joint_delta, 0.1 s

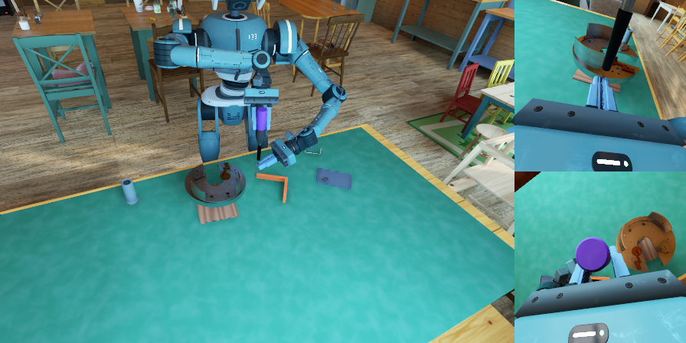R joints 103 9 -94 92 -112 87 -91, 530 29 321, 57 -5 -82, -9 -100 0, 35. L joints 48 39 -65 86 -60 36 -70, 526 40 146, 24 -90 -37, -97 -25 0, 3. Torso joints 412. Base. Camera 1368 -167 876, -73 17 -66, 18 98 6

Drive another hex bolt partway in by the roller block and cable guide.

R496500497502496497503466 L500500500500500500500498
